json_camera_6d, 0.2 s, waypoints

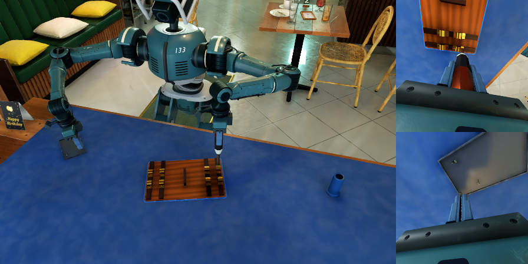R -521 60 1290, 18 78 60, -26 -55 79, 2. L 80 25 1108, 2 76 64, 5 -64 76, 31. Base. Camera 1663, -3 -76 -64
{"right": {"position": [-0.521, 0.060, 1.290], "rotation": [-0.949, 0.299, -0.101, -0.259, -0.553, 0.792], "gripper": 0.002}, "left": {"position": [0.080, 0.025, 1.108], "rotation": [-0.998, -0.016, 0.052, 0.050, -0.645, 0.763], "gripper": 0.031}, "base": [0.000, 0.000, 0.000]}

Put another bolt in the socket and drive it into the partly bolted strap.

{"right": {"position": [-0.494, 0.064, 1.281], "rotation": [-0.797, 0.512, -0.321, -0.522, -0.314, 0.793], "gripper": 0.000}, "left": {"position": [0.087, 0.021, 1.106], "rotation": [-0.998, -0.014, 0.053, 0.050, -0.646, 0.762], "gripper": 0.000}, "base": [0.000, 0.000, 0.000]}
